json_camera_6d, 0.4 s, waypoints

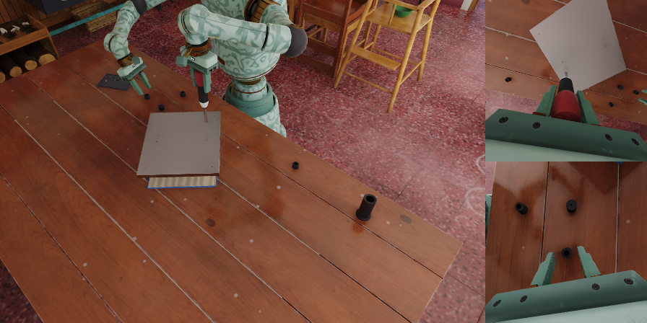R -424 -312 1531, 38 75 54, -46 66 -59, 44. L -128 -239 1119, 0 67 74, -76 -48 44, 37. Base. Camera 972, -1 -67 -74
{"right": {"position": [-0.424, -0.312, 1.531], "rotation": [0.801, 0.019, -0.599, -0.460, 0.660, -0.594], "gripper": 0.044}, "left": {"position": [-0.128, -0.239, 1.119], "rotation": [-0.650, 0.565, -0.509, -0.760, -0.480, 0.438], "gripper": 0.037}, "base": [0.000, 0.000, 0.000]}

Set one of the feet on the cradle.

{"right": {"position": [-0.423, -0.298, 1.548], "rotation": [0.801, 0.019, -0.599, -0.460, 0.660, -0.594], "gripper": 0.041}, "left": {"position": [-0.128, -0.240, 1.119], "rotation": [-0.650, 0.564, -0.509, -0.760, -0.480, 0.438], "gripper": 0.000}, "base": [0.000, 0.000, 0.000]}
